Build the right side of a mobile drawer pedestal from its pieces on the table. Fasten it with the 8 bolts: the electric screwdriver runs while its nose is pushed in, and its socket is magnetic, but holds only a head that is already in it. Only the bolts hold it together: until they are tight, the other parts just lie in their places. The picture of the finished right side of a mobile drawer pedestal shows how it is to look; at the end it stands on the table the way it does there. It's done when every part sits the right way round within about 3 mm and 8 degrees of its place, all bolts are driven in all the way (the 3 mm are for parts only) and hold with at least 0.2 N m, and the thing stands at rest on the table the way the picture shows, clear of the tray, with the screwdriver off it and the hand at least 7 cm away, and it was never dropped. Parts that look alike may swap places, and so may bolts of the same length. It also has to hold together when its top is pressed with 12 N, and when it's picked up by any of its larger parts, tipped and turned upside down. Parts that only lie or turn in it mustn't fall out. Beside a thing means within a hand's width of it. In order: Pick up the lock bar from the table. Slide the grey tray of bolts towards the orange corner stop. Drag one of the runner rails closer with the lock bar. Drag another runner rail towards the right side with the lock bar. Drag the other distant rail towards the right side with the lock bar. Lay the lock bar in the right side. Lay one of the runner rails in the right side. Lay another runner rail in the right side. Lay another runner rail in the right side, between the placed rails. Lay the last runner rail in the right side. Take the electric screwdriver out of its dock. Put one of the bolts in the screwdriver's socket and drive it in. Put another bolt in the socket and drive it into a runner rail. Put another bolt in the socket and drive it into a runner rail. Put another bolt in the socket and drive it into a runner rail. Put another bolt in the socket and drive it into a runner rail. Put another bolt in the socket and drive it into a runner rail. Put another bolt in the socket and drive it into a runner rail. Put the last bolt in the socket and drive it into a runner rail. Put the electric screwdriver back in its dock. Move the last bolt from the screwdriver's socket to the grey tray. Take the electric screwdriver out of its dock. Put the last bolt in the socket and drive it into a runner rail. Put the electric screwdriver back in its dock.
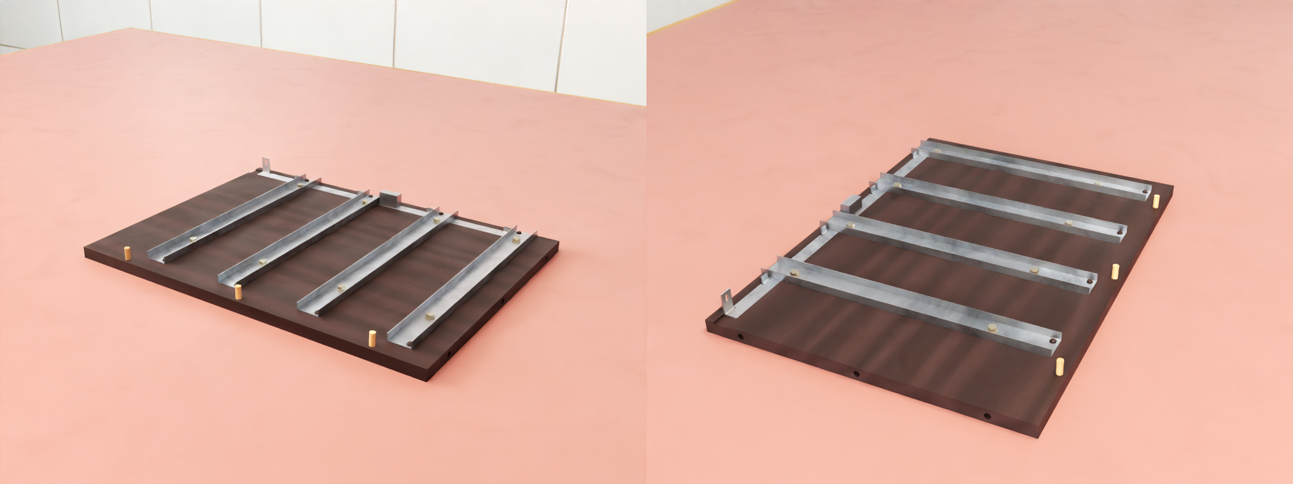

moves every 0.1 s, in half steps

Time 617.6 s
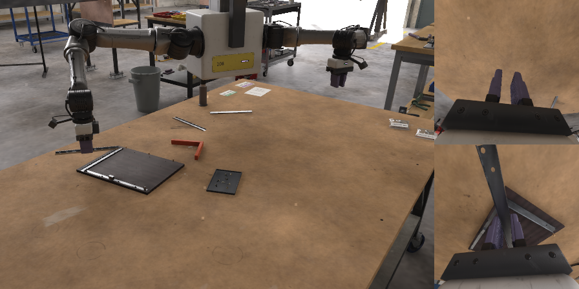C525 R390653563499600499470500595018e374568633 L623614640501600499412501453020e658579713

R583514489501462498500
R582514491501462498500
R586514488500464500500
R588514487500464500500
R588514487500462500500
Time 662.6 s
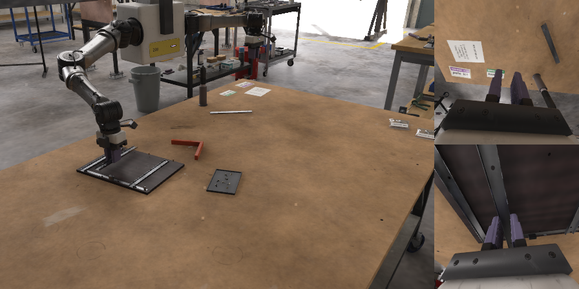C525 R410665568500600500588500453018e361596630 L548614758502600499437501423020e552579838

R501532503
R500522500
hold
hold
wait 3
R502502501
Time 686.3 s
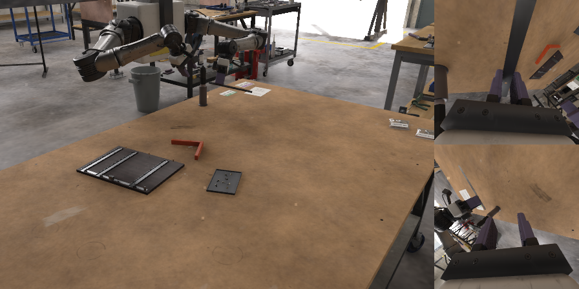C525 R472607658534584541446554435041e380594626 L504636708481585450497449414018e555598801

R578458560560502449500 L493398479428530521500
R577460557560502449500 L491398482430530522500
R578460555560500449500 L492394485430530522500
R573460551556500454500 L493398488433528519500
R564464547551500458500 L494404488436526518500
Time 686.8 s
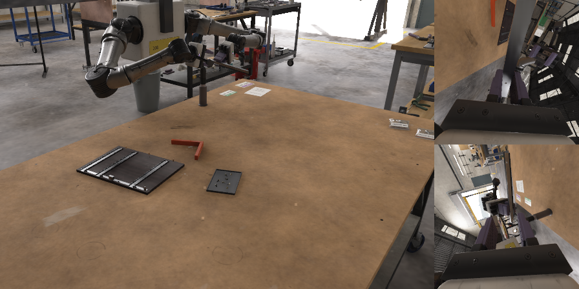C525 R492596673560532573480595475041e388610630 L501609703452538421492408461018e554601815

R553470541543500465500 L494416488446522516500
R548478539533500474500e549560528 L494430490455518514500
R539484534519500483500 L496448494466512510500
R529492532509500491500 L499466497476508508500
R518496522 L499480497487506505500
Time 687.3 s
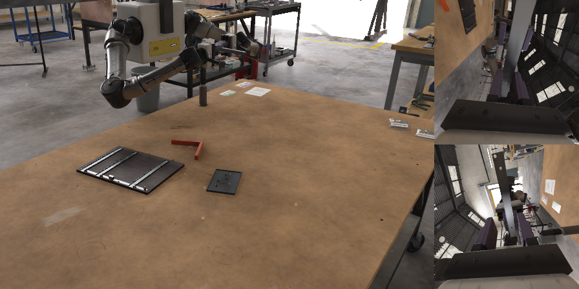C525 R503591683564500577500600499041e400623636 L500592701438503421499400497018e550615813

R507500512
hold
hold
hold
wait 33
R502500501
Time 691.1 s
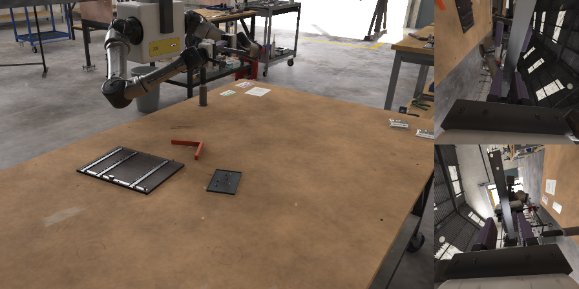C525 R504591684564500577500600500041e401624637 L500592701437501422500400499018e549616812

R509500509
R517500519
R525500527
R525500530
R525500527
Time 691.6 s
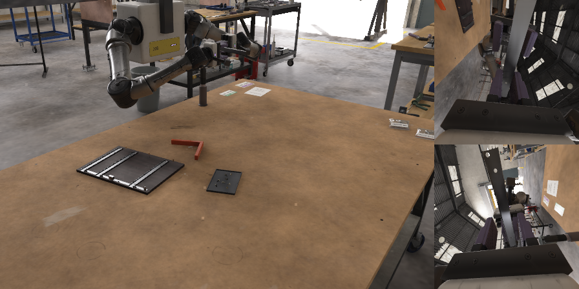C525 R509591690564500577500600500041e406624638 L500592701437501422500400499018e549616812

R520498523
R513500515
hold
R500500500 L500500500
hold
hold
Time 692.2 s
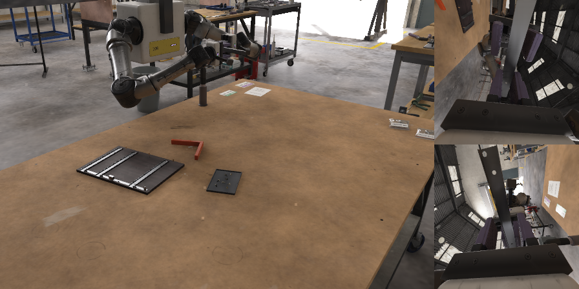C525 R512591692564500577500600500041e410623639 L500592701437501422500400499018e549616812

R500500500500502500469
hold
R500500500500500500500
hold
hold
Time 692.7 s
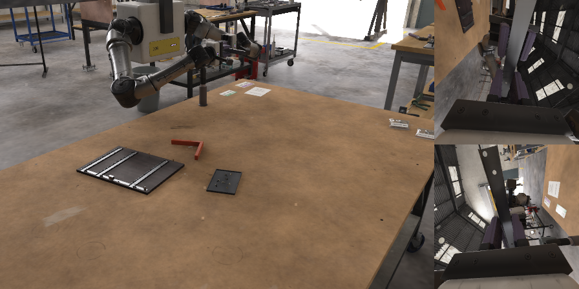C525 R512591692564500577500600500019e409623638 L500592701437501422500400499018e549616812

hold
hold
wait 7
L500500500500500500522
hold
hold
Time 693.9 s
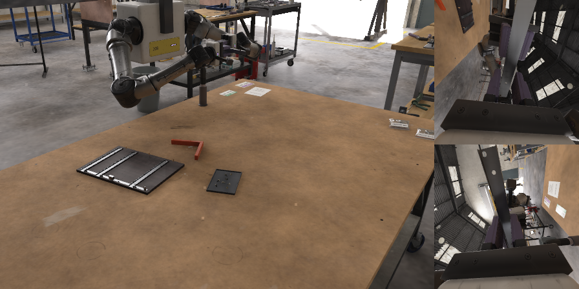C525 R512591692564500577500600500018e409623638 L500592701437501422500400499028e549616812

hold
hold
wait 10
L502500501
L508500511
L518502522
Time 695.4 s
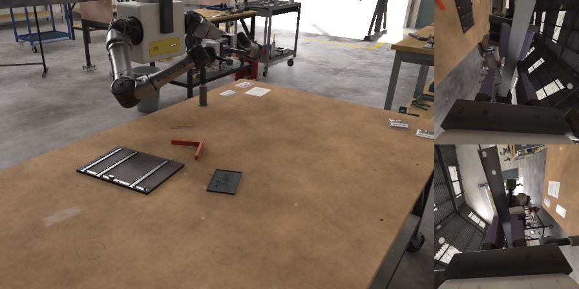C525 R512591692564500577500600500018e409623638 L501591702437501422500400499040e549617813

L532504540504500497500
L545506555508500493500e501480567
L545512555518500486500
R500500500 L538518545525500481500
R494506488498502504500 L534520536528500478500
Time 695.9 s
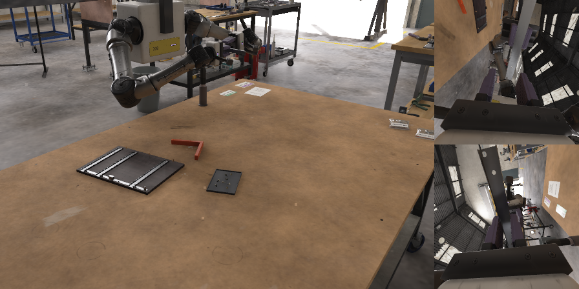C525 R512591692564500577501600500018e409623638 L510594714438515423491401488040e550610827

R485514475498506508500 L532520535529500476500
R473526456497510516500 L531522537529500476500
R462536441496514522500e429468472 L533522538527500475500
R454542429496516527500 L533522538529500476500
R454542420495518529500 L534520536529500476500
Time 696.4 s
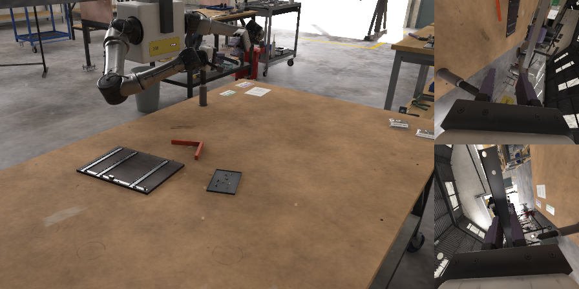C525 R504598680570512570485599498018e395618633 L519600724445546431471411464040e551598835

R451544417494518530500 L534520536529500476500
R449544418492520530500 L533518538529500476500
R449546418492520530500 L531520537529500476500
R451544418494518530500 L531518537529500476500
R452546419494518530500 L533518538529500476500
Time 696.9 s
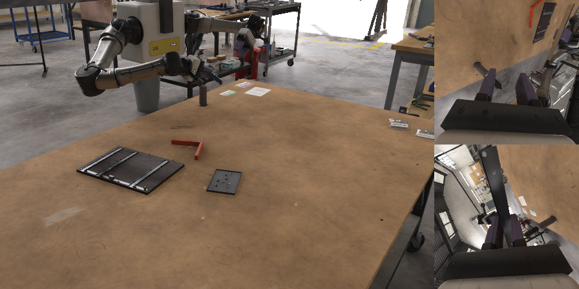C525 R492608661575533557462592497018e376608630 L527604733456571444456429445040e552591838

R452546421495518529500 L534518541529500476500
R449546422495518529500e452464499 L534520541529500476500
R447544421494520530500 L533520538529500476500
R448542419492520530500 L534518536529500476500
R450544420492518530500 L535516539529500476500
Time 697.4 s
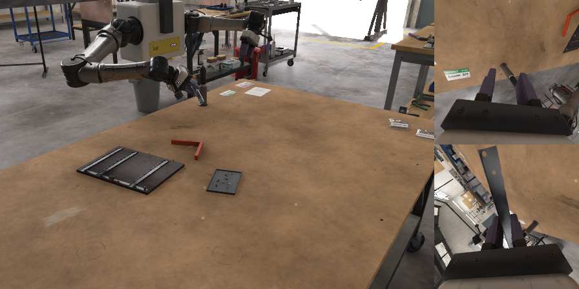C525 R478621638571557541437577502018e364600630 L537609744475591468443459429040e552587838

R449544422494518530500 L536516540529500476500
R449542422494520530500 L535516542529500476500e501482498
R449542422493520528500 L533516538529502476500
R448544419493518528500 L531516537527502477500
R448548419494518530500 L526514528522500482500
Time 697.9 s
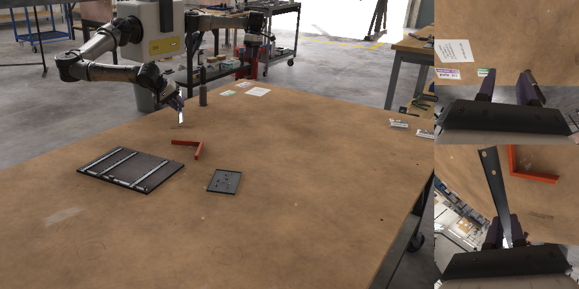C525 R465631620561574528421561510018e359596631 L545613754493599490437488423040e552583838

R448544419494518530500 L519506520515500487500
R446546418494520530500 L510502511508500493500
R446544418492520530500
R445542420492518530500
R446542423494518530500
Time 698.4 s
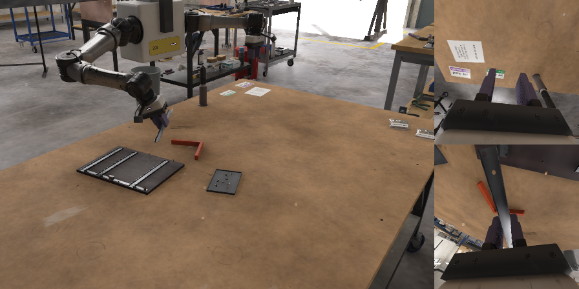C525 R450644597540591514410537523018e361596630 L548614758502600499437500422040e552583838

R449542422494518530500
R450542420492520530500
R449544422492520530500
R448544424492518530500
R451540427493516528500
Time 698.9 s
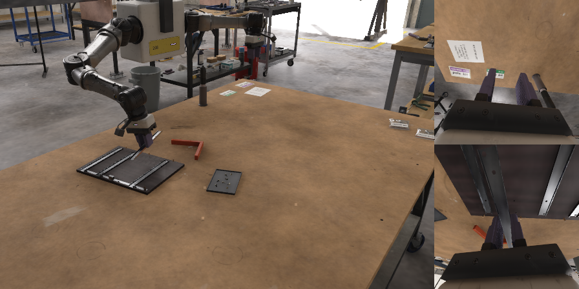C525 R436655576516599504408514538018e369598629 L548614758502600499437500422040e552583838

R453538428493516528500e551506491
R463530442494514522500
R473520458495510515500
R486510478
hold
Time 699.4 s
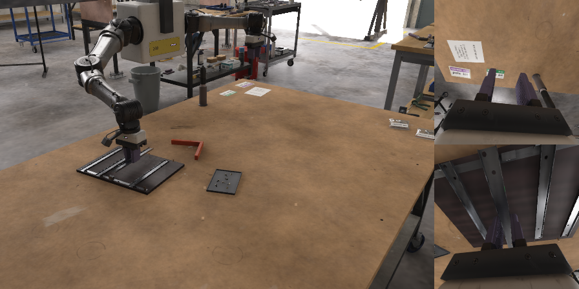C525 R427662564500600500412500547018e379600627 L548614758502600499437500422040e552583838

R501500498500500500500
hold
R502500501
hold
hold
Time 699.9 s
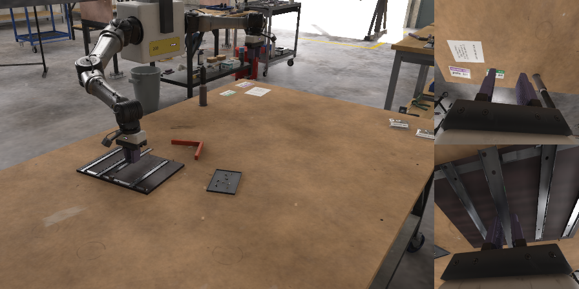C525 R427662564500600500412500547018e379600627 L548614758502600499437500422040e552583838

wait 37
R500502500
R501512498
R501526498
R500532500
R499530502
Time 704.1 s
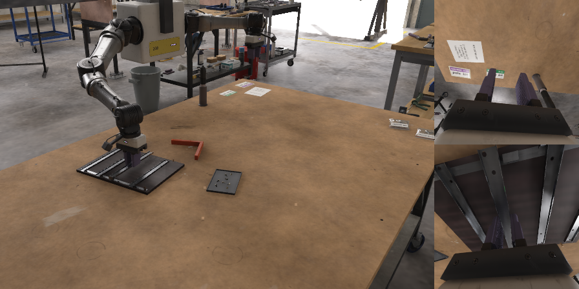C525 R427666563500600500412500547018e381602628 L548614758502600499437500422040e552583838

R497518501
hold
hold
hold
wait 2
R500502500
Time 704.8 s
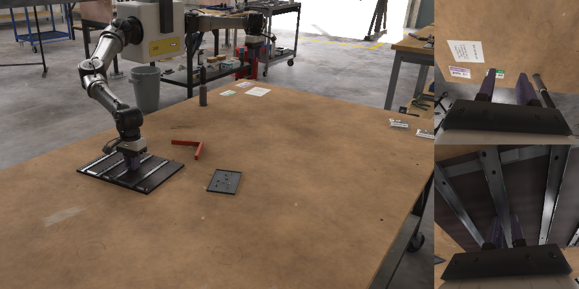C525 R427669563500600500412500547018e381603628 L548614758502600499437500422040e552583838

R500504500
R502508501
R501508503
R499506502
R498506499
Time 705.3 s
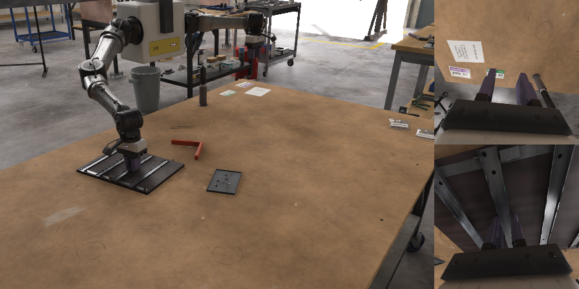C525 R427670564500600500412500547018e381604628 L548614758502600499437500422040e552583838

R498508499
R498508499499500502500
R500508500
R500500500500500500500
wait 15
R500500500500500500515
hold
hold
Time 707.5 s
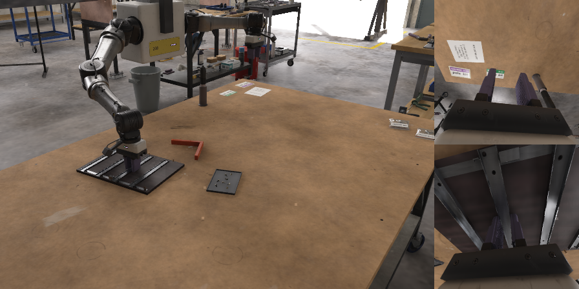C525 R427670563500600500412500547018e382604628 L548614758502600499437500422040e552583838

hold
hold
hold
hold
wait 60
R500492500
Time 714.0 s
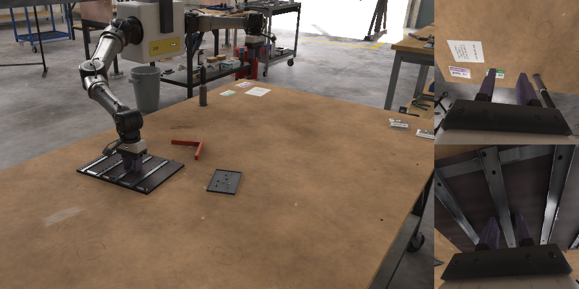C525 R427670564500600500412500547033e382604628 L548614758502600499437500422040e552583838

R500478500
R500458500
R498442499
R498430499
R498422499
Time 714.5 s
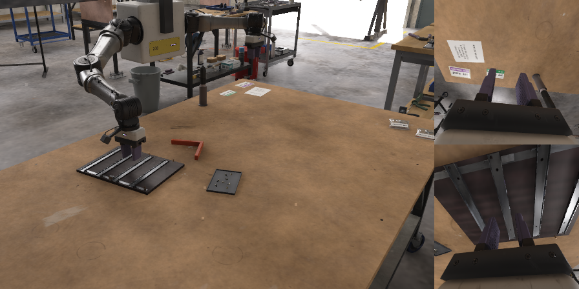C525 R426657563500600500412500547033e378599627 L548614758501600499437500422040e552583838

R499426502
R499442502
R500464500
R500484500
hold
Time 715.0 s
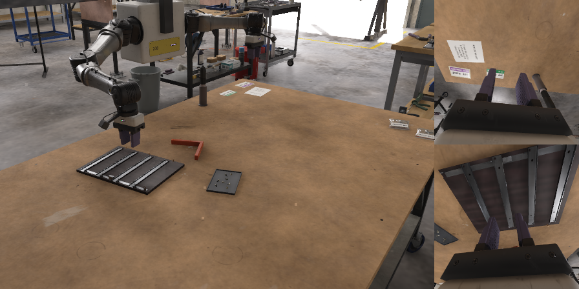C525 R426646564500600500412500547033e375595627 L548614758502600499437500422040e552583838

hold
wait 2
B496500506
B488500521
B477499539
B470499551
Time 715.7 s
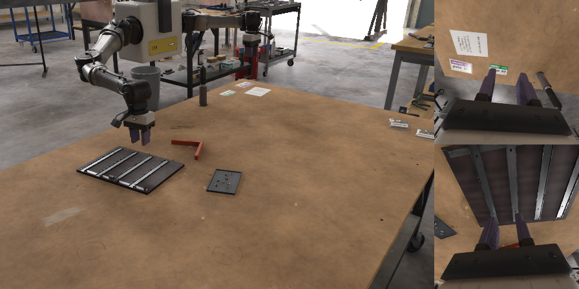C525 R434646566500600500409500542033e380595627 L546614767502600499442500419040e545583848

B469500553
B475502543
B485502525
hold
hold
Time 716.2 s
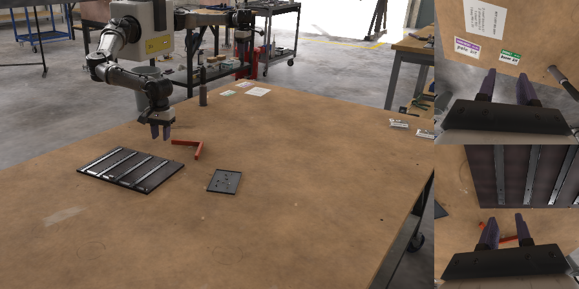C525 R451647579500600500405500530033e389595631 L536614791502600499452500412040e526583870

hold
hold
hold
hold
hold
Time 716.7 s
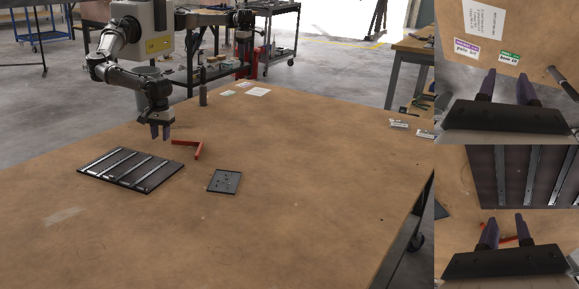C525 R450646578500600500405500531033e389595631 L537614790502600499452500412040e526583869

hold
hold
hold
hold
hold
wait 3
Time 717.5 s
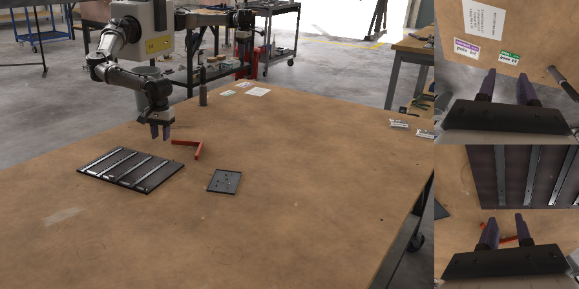C525 R451646577500600500405500531033e389595631 L537614790502600499452500412040e526583869

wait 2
R500496500500500500530
R500482500
R500462500
R499434497
R499412497
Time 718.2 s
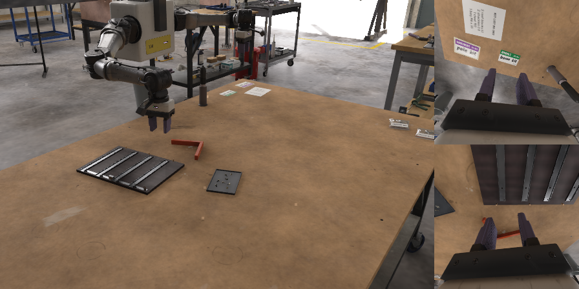C525 R450636577500600500405500531047e389592630 L537614790502600499452500412040e526583869

R501398498
R504400506500498500500
R508412526500488500500
R510434549500478500500
R514464576500466500500e471488499
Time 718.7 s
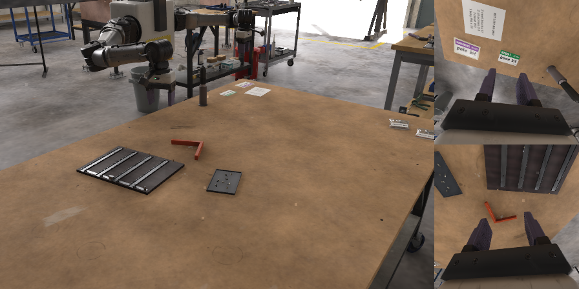C525 R452614584500600499402501520063e387585629 L537614790502600499452500412040e526583869

R518488595502458501500 Le500500500
R521502603502452501500e470500501
R517508602502452501500
R516500601501452498500
R517504602502452501500
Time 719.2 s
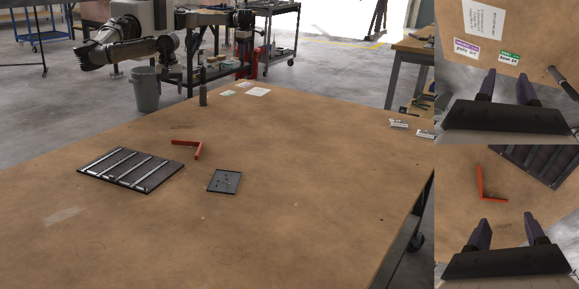C525 R456614607500600499402500483063e380585630 L537614790502600499452500412040e526583869

R518502604502452501500
R519502607503450499500
R518502606503452499500
R517502604502452501500
R518500604502452501500e528502498
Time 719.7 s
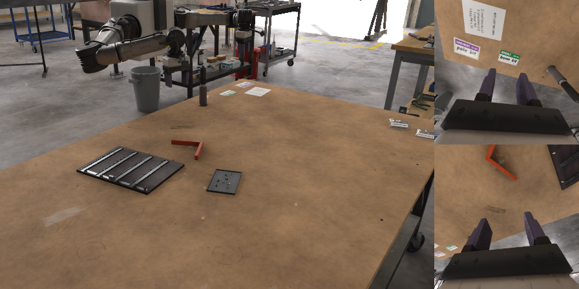C525 R461614637500600499420500440063e382587630 L537614790502600499452500412040e526583869

R522500606500450500500
R522498606501450498500
R521498603503452499500
R524502603502452501500
R524502603502452501500e568502506
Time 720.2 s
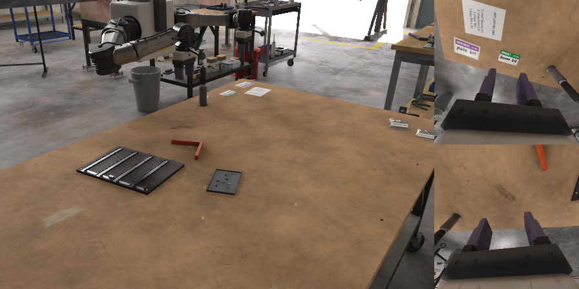C525 R467614664501600499454500411063e394588630 L537614790502600499452500412040e526584869

R523502600502452501500e567486508
R522500597500452500500
R522500597500452500500e576490517
R523504600502452501500e580482519
R522502602502452501500
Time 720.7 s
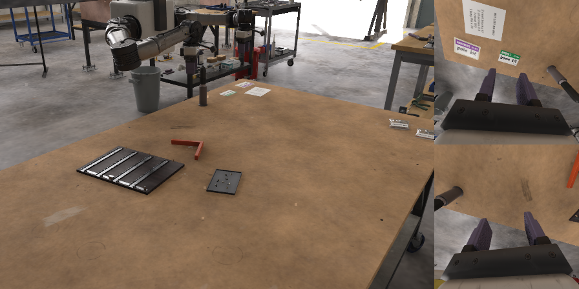C525 R473614690500600500495500400063e413585633 L537614790502600499452500412040e526583869

R521500599500454500500
R519496603501454498500
R518500604501452498500e587476544
R517502602502452501500e586464548
R518500600500452500500
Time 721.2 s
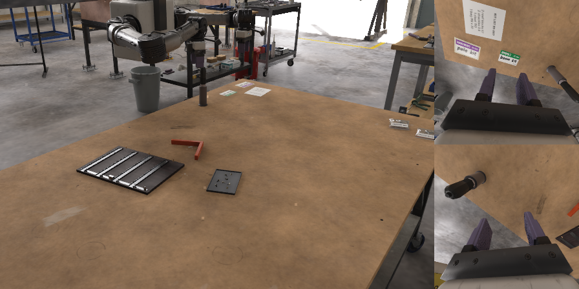C525 R478614714501600500534499406063e437580644 L537613790502600499452500412040e526583869

R517504599500454500500
R518496600501454498500
R521502595502456501500
R519502585502460501500
R512504559500472500500
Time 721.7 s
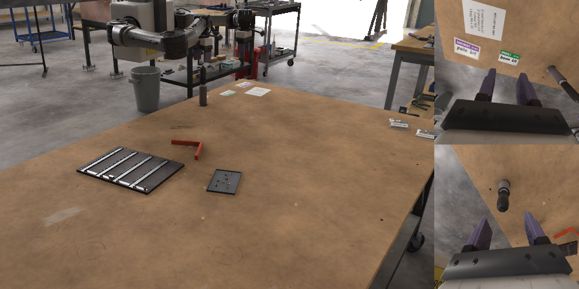C525 R483614740500600500570500428063e457580662 L537614790502600499452500412040e527584869

R507508532501484498500
R503506512
hold
hold
hold
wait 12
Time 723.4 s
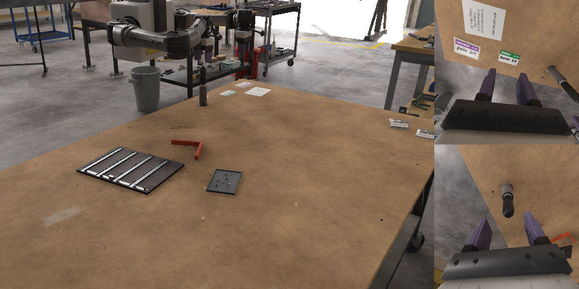C525 R484615743501600500573499431063e460580665 L537614790502600499452500412040e527584869

R500502500500502500500
R500504500500508500500
R500508500500516500500
R501512498500526500500
R500516496500532500500
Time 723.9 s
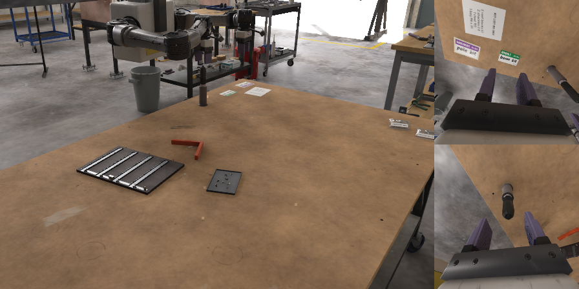C525 R484617743501600500562499422063e460581665 L537614790502600499452500412040e527584869

R499518493500536500500
R498522495500534500500
R499534497500528500500
R501548498500518500500
R501556498
